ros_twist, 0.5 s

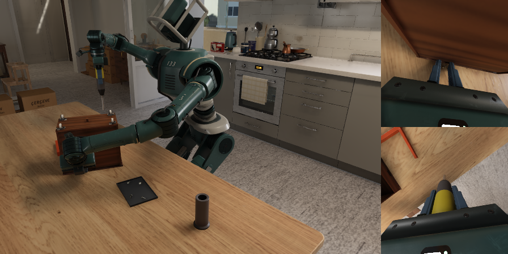R 387 -217 255, 1 0 -100, -18 -98 0, 37. L 566 211 20, -11 -66 -75, -99 15 1, 18. Base. Camera 632 1227 577, -43 -82 -38, -89 46 1

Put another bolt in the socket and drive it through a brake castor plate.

right_twist: {linear: {x: 0.000, y: 0.000, z: 0.000}, angular: {x: 0.00, y: 0.00, z: 0.00}}
right_gripper: {position: 0.001}
left_twist: {linear: {x: -0.002, y: -0.009, z: -0.004}, angular: {x: 0.00, y: 0.00, z: 0.00}}
left_gripper: {position: 0.018}
cmd_vel: {linear: {x: 0.000, y: 0.000}, angular: {z: 0.000}}
